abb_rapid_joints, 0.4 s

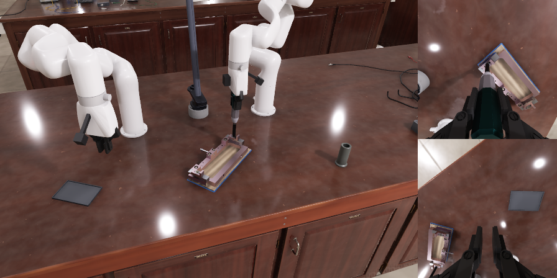R joints 94 -53 -75 106 -50 92 -125, 530 -427 270, 0 0 -100, -50 -87 0, 16. L joints 64 -24 -17 142 -8 61 -40, 306 80 217, 1 -1 -100, 100 -3 1, 30. Camera 1365 -339 839, -78 23 -58, 28 96 0
T_ROB_R: MoveAbsJ [94.1,-52.6,-75.4,105.5,-50.2,91.6,-124.7], vmax, fine, tool0;
T_ROB_R: g_MoveTo 15.7;
T_ROB_L: MoveAbsJ [63.9,-24.5,-16.9,141.9,-7.7,60.9,-39.6], vmax, fine, tool0;
T_ROB_L: g_MoveTo 29.7;

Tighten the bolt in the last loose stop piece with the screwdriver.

T_ROB_L: MoveAbsJ [64.0,-24.1,-17.1,142.0,-7.5,61.2,-40.2], vmax, fine, tool0;
T_ROB_L: g_MoveTo 0.0;
